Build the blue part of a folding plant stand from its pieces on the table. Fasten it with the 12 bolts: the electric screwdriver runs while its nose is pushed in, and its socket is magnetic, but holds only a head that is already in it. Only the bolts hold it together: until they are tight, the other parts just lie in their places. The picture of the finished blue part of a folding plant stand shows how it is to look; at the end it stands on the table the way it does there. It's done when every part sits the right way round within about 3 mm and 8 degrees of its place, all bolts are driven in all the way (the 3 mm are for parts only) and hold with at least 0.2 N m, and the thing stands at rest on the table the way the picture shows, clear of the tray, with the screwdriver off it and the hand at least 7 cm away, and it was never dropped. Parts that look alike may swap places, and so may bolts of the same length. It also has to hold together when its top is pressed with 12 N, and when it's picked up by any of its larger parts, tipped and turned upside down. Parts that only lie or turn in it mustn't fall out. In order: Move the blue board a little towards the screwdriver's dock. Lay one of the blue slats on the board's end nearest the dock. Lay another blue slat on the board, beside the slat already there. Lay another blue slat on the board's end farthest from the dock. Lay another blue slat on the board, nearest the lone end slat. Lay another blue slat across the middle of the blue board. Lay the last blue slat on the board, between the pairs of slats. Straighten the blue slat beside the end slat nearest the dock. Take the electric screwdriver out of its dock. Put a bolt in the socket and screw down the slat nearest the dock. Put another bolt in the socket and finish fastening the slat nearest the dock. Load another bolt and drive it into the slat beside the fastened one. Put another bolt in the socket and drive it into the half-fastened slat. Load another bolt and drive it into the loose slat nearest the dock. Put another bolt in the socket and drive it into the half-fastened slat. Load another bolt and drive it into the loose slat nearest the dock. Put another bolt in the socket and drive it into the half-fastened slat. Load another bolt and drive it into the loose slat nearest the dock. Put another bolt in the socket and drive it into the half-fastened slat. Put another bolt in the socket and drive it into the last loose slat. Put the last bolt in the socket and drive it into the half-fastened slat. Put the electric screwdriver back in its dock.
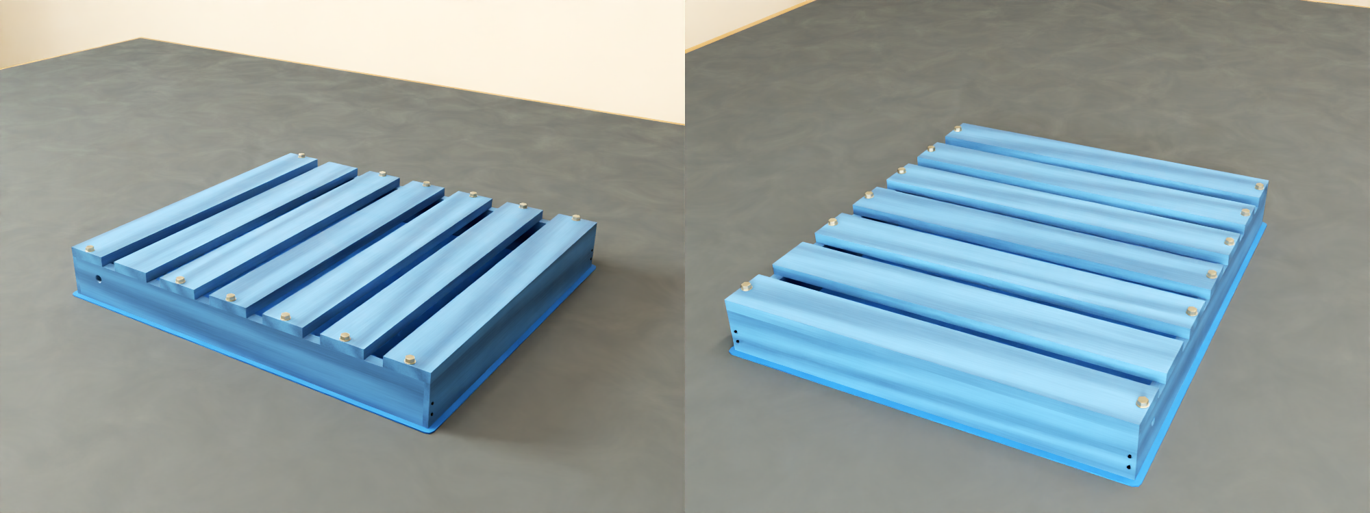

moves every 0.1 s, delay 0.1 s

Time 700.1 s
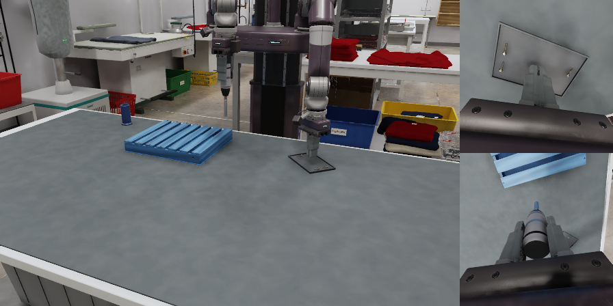C523 R495565563499600500548501588033e494461615 L567626546500600501451499587002e570503570

hold
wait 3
L499499501499502500500
L497498501498504500500
L495497502496507500500
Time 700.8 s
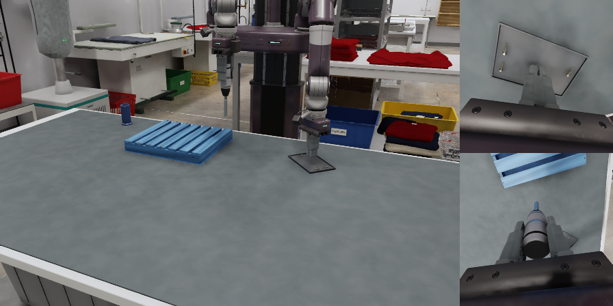C523 R495565563499600500548501588033e494461615 L567626546500600500453500588002e569502570

L493497502494511500500
L490496502492516500500
L488495503490520500500e494497514
L486494502488522500500e496502531
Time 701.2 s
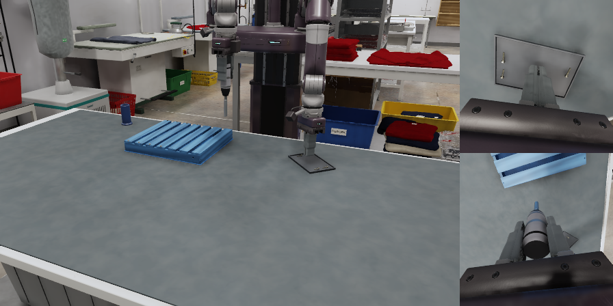C523 R495565563499600500548501588033e494461615 L563625547499599490472510596002e567500574

Re500500498 L485495503487522499500e499507543
L487495505489520499500
L490496504491515499500
L491499504493512499500
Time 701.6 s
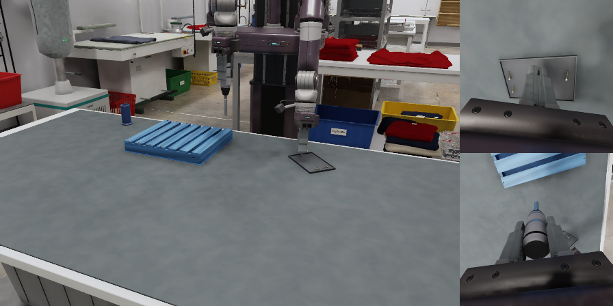C523 R495565563499600500548501588033e494461615 L558623547494596473503527596002e567504590

L492497503493511498500
L491496504492514497500e495496501
Re500500499 L488495504489518496500e491494495
L486494503486521496500e491496496
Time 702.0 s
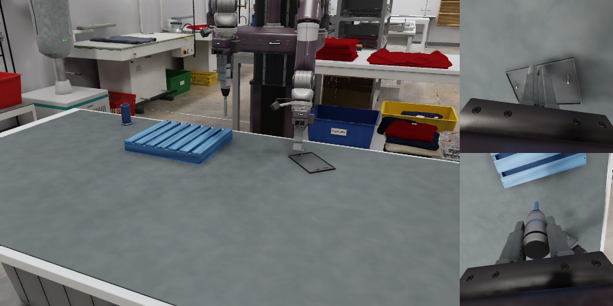C523 R495564563499600500548501588033e494460614 L554621548491593463524538589002e565503593

L484494504486522496500e492499498
Re500502501 L484493503485522495500e491501497
L484494504485521495500e491504496
L484493503485520495500e491504496
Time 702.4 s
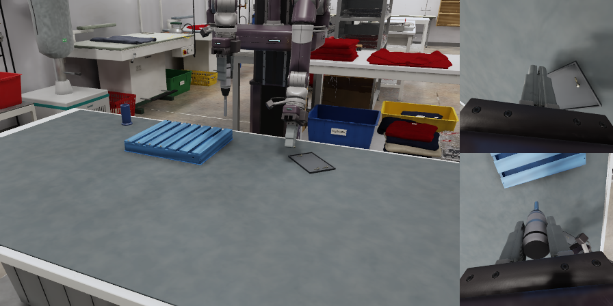C523 R495565563499600500548501588033e494461615 L547619549482584448554552566002e561503592

L484493503484520494500e491506495
L485494504484519494500e491509495
L484493505484519494500e491511496
L484493505483518494500
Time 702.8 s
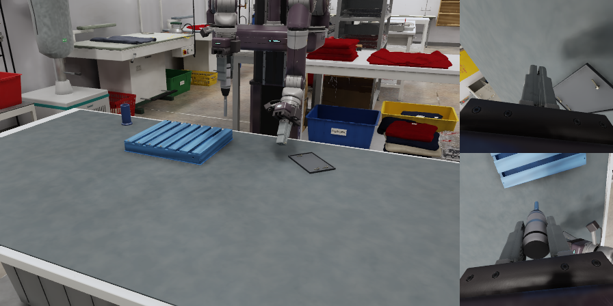C523 R495565563499600500548501588033e494460614 L540616550472572436574558533002e557506590

L484493505482517493500
R500498502500499500500 L484493505482517493500e492515501
R500497502500497500500 L484493505482516493500
R501496501500493500500 L483492504480515492500
